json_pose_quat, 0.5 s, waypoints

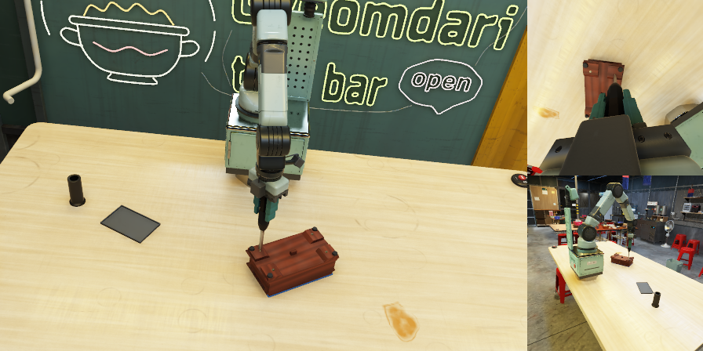R 448 6 977, 0 1 -100, -67 -74 0, 30. Camera 1511 -35 1917, -79 2 -61, -4 99 9
{"arm": {"position": [0.448, 0.006, 0.977], "rotation": [0.002, -0.934, 0.358, 0.003], "gripper": 0.030}}

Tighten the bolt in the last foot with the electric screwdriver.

{"arm": {"position": [0.447, 0.007, 0.973], "rotation": [-0.002, -0.934, 0.357, 0.001], "gripper": 0.000}}
